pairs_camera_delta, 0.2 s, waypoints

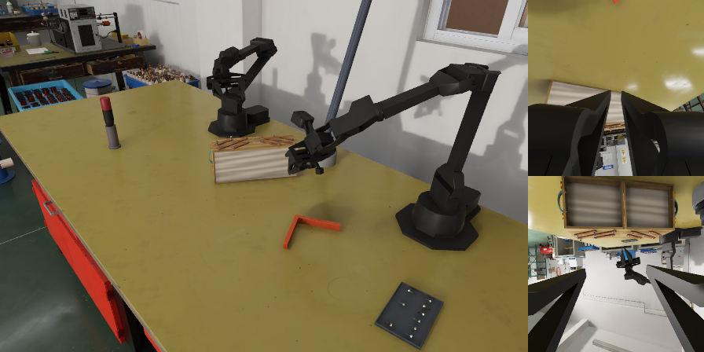R -111 -285 1367, 32 73 -60, 94 -15 32, 66. L 78 -17 1059, -49 47 74, -77 17 -62, 11. Camera 664, 1 -86 -50

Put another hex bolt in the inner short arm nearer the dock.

R: position x=+1 y=+0 z=+0 rotation rx=-0.3 ry=+0.0 rz=-0.3 | L: position x=+55 y=+47 z=-50 rotation rx=-8.0 ry=-0.4 rz=-6.6
